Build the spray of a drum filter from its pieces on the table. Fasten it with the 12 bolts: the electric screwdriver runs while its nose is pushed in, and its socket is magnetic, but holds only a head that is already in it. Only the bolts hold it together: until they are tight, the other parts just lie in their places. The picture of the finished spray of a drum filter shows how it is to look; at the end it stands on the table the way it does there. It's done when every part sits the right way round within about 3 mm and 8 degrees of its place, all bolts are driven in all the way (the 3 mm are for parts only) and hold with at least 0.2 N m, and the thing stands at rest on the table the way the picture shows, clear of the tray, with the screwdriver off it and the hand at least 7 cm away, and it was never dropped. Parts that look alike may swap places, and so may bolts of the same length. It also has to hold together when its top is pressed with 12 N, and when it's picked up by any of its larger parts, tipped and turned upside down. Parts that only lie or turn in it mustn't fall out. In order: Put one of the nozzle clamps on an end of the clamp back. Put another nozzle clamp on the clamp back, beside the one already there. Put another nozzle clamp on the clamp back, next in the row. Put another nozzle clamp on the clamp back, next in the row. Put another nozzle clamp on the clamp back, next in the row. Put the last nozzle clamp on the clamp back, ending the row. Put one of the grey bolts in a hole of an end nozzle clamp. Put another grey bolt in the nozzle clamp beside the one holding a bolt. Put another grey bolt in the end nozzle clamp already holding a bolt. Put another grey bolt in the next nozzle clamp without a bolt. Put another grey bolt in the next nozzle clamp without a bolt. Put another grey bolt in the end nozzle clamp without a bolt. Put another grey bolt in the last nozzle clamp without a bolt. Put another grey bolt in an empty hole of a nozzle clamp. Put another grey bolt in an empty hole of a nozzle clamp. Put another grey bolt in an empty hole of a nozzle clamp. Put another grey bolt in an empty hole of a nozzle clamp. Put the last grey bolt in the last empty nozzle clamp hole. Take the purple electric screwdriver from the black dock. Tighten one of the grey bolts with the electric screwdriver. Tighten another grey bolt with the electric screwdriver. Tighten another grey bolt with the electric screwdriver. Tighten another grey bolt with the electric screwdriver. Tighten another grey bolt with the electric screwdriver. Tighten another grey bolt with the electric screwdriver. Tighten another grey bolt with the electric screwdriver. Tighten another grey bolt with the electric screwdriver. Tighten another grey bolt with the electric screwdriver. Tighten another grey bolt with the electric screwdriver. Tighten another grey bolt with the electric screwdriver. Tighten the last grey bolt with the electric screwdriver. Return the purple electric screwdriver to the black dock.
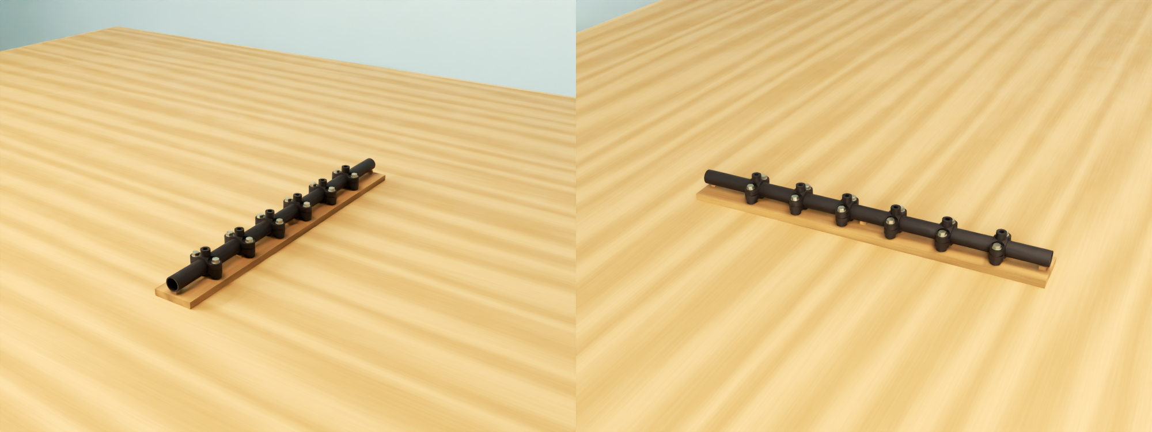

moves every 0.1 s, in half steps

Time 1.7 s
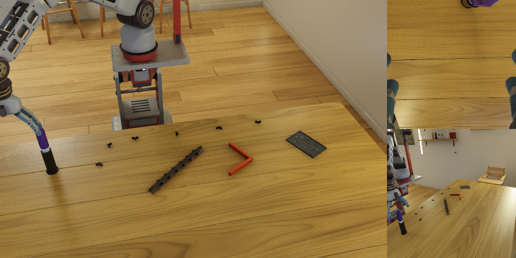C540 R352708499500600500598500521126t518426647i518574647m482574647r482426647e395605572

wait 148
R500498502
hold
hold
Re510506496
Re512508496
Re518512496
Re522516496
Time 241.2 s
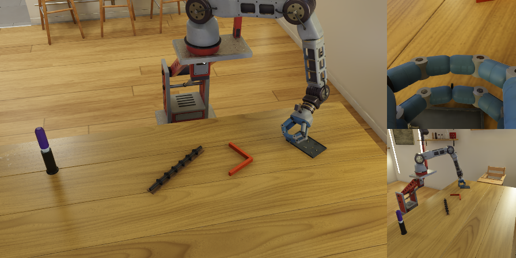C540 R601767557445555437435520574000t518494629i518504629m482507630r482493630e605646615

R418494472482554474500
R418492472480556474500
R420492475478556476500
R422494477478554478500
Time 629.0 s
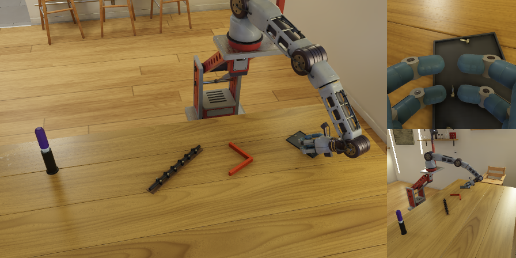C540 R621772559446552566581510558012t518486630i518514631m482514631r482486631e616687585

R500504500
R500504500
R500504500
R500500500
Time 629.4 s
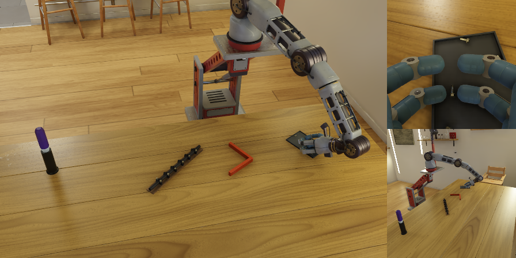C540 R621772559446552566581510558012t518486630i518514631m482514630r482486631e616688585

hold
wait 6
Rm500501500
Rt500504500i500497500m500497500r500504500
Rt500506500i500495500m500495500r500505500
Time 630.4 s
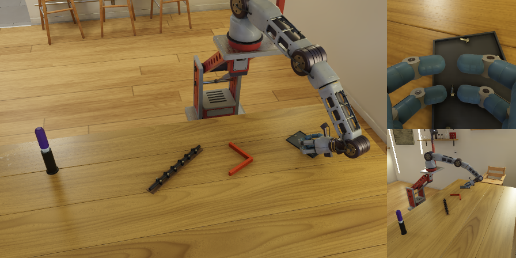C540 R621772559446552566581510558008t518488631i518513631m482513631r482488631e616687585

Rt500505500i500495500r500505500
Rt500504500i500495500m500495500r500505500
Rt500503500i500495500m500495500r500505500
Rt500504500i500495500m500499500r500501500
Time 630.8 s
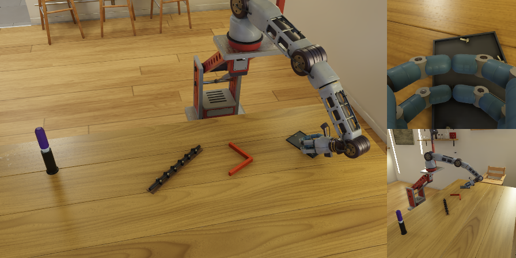C540 R621772559446552566581510558000t518493631i518507631m482508631r482492631e616687585

Rt500499500i500499499m500498499r500502499
Rt500501498i500496497m500495497r500505497
Ri500496496m500494496r500506496
Rt500503498i500495497m500494497r500506497
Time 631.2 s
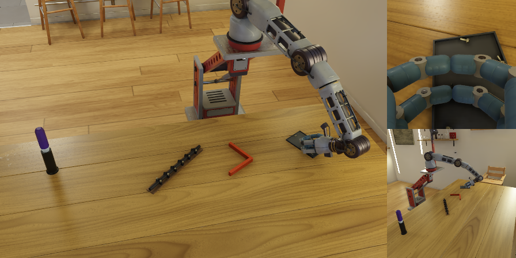C540 R621772559446552566581510558000t518493630i518506630m482507630r482493630e616687585

R504500502502498498500
R512500506504494494500
R516500510508492490500r500506497
R518500512508490488500i500495498m500494497
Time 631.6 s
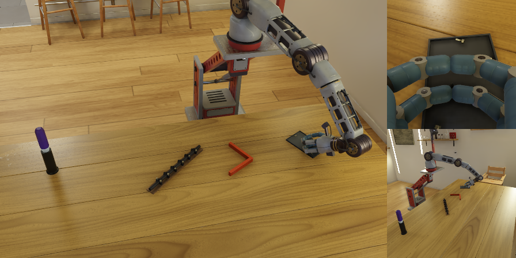C540 R623772560446552566579504562000t518493630i518506630m482507630r482493631e617687586

R514500508508492490500i500496498m500495497
Rt500500499i500500499m500498498r500502498
Rt500497501i500504501m500502500r500498500
Rt500496501i500505501m500503500r500496500
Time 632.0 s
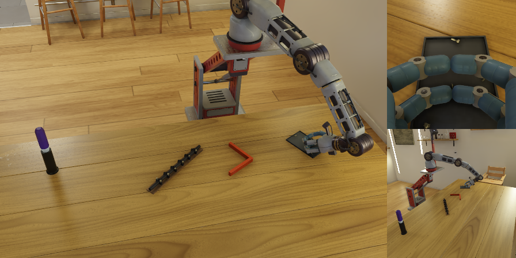C540 R624772561445552565577500564000t518492630i518508630m482508630r482493630e618687586

Rm500504501
Rt500499500
Rt500498500i500503500m500503500r500497500
Rt500497500i500504500m500504500r500496500
Rt500497500m500503500r500497500
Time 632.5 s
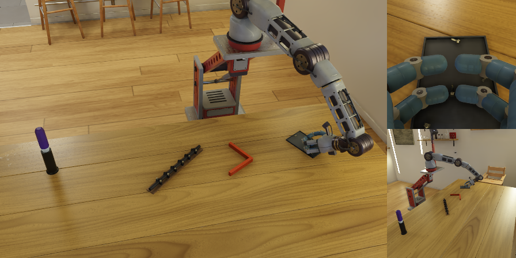C540 R624772561445552565577500564008t518488631i518512631m482512631r482488631e618687586

hold
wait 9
R500502502
hold
R498502502
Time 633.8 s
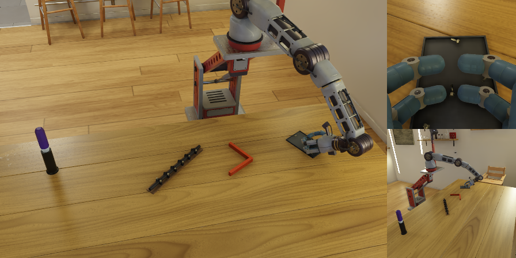C540 R624772561445552565577500564012t518486631i518514631m482514631r482486631e618687586

R498502502
R498504500
R500504500
R500506500
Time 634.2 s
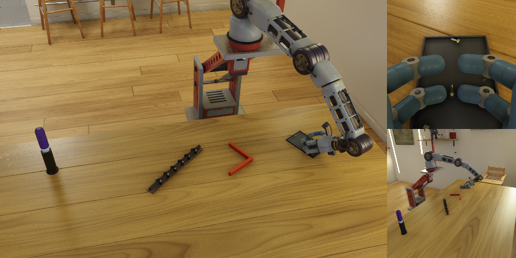C540 R624773561445552565577500564012t518486631i518514631m482514631r482487630e618687586

R500500500
hold
hold
hold
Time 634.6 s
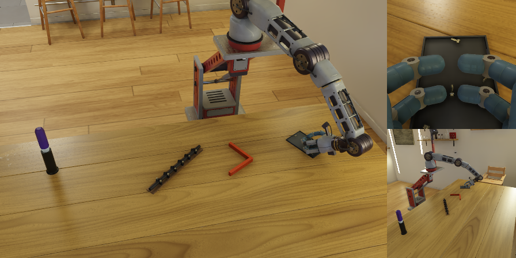C540 R624773561445552565577500564012t518486631i518514631m482514631r482487630e618686586

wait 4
Rr500499501
hold
hold
R500502500r500499500
R500504500498500498500t500502500i500498500m500499500r500501500
Rt500505500i500495500m500495500r500505500
Ri500495500
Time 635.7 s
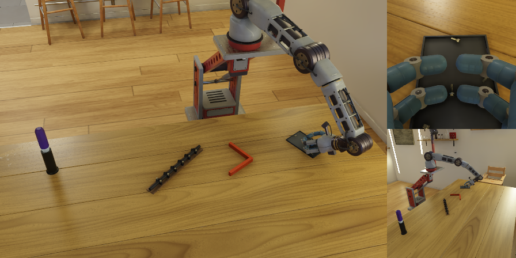C540 R624773561446553565577500564006t518489631i518511631m482512631r482488631e618685586

Rt500504500i500495500m500495500r500505500
Rt500504500i500495500m500495500r500505500
Ri500495500m500495500r500505500
Rt500504500m500501500r500499500
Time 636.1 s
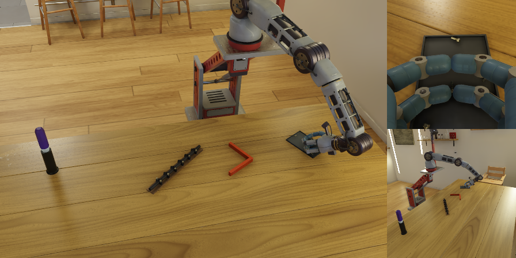C540 R624773561446554565577500564000t518493631i518507631m482509631r482492631e618685586

Rt500500499i500497498m500497498r500503498
Rt500502497i500494495m500494496r500506496
Rt500503496i500493494m500493496r500507496
Rt500503498i500495497m500494498r500506498
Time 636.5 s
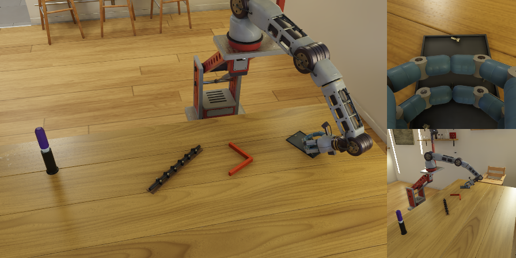C540 R624773561446553565577500564000t518494629i518505629m482508629r482493629e618685586

Rm500495498r500505498
Rt500502499
R498500500i500495497m500495497r500505497
Rt500503498i500494497m500494497r500506497
R498498500t500504498i500493496m500493496r500507496
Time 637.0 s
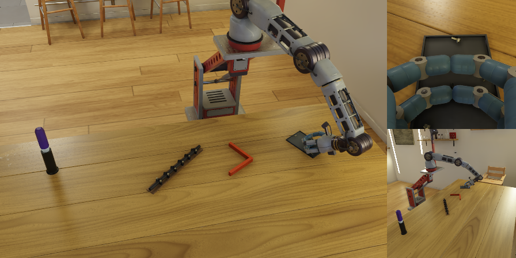C540 R624773561446554565577500564000t518493630i518505630m482507630r482493630e618685586

R500496502m500492496
R500494500i500493496
R502494500
Rr500508496
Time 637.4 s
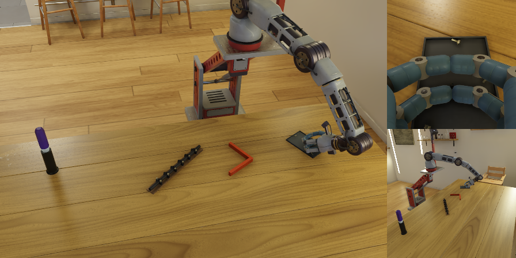C540 R624772561446553565577500564000t518494630i518505630m482507630r482493630e618684586

hold
hold
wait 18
Rt500505497i500492495m500491494r500508494
R500496500t500508495i500487492m500486491r500514491
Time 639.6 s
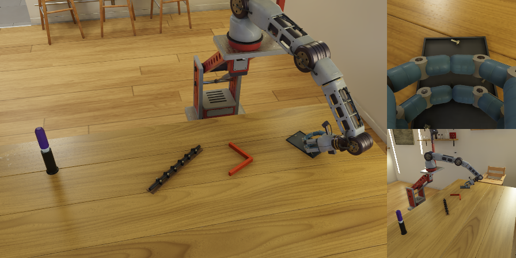C540 R624772561446553565577500564000t518494630i518505630m482507630r482493630e618684586

R498492498500502502500t500510493i500484489m500483488r500517488
R494484498496506504500
R488482498494510508500t500510493
R480478496490516512500
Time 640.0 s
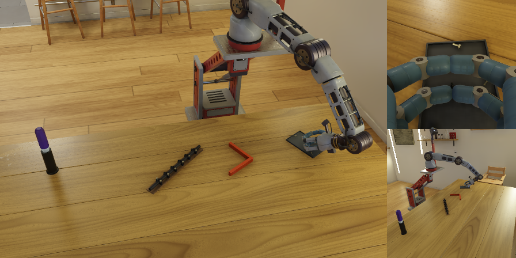C540 R623769561447553566579504561000t518494629i518504629m482507630r482493630e618680585

R472482492488522516500
R468480489486526518500
R466486491486528518500
R466488491484528518500
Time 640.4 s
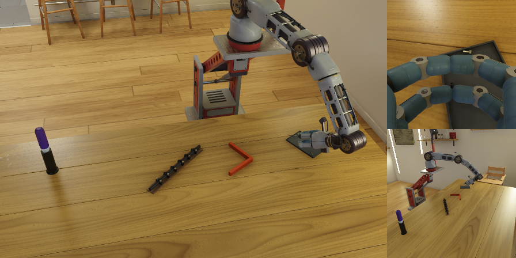C540 R617766560452554569587518546000t518494629i518504629m482507630r482493630e613674581

R466490491484528520500
R466492491486530520500
R466494491486530520500
R466494489486528520500
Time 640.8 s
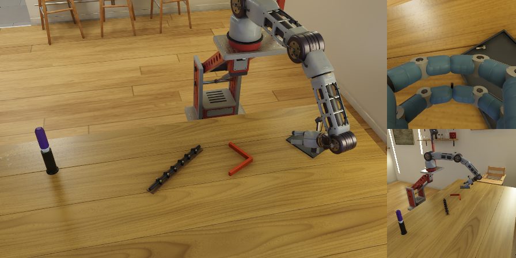C540 R611764558459555573591534524000t518494629i518504629m482507630r482493630e607669578

R466494489486528520500
R464494489486528520500
R464494491486530520500
R466496491486530520500
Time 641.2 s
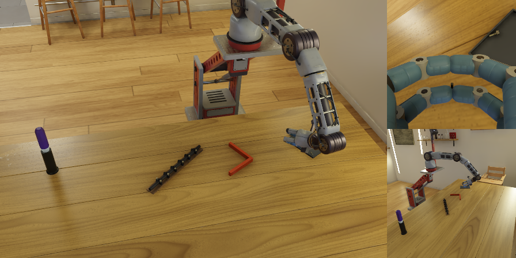C540 R604763556466557575588548503000t518494629i518504629m482507630r482493630e600665576

R466498487488530520500
R466498487488528520500
R466498489488530520500
R468496489488530520500
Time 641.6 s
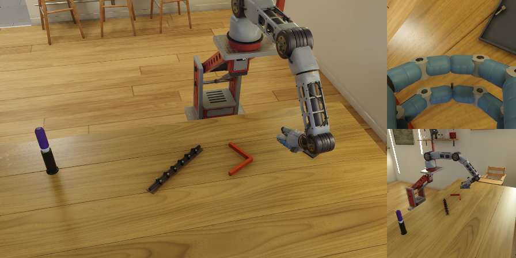C540 R598763554474560576578559480000t518494629i518504629m482507630r482493630e594662573

R466498487488530520500
R468498487490530520500
R466498487490530520500
R468498485490530520500
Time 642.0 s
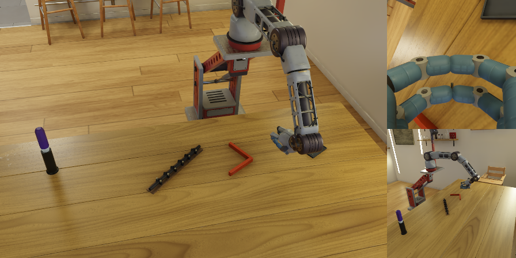C540 R591763551482562576563567460000t518494629i518504629m482507630r482493630e587660572

R466498485490530520500
R466498485490530520500
R466498485490530520500
R468498485490532520500
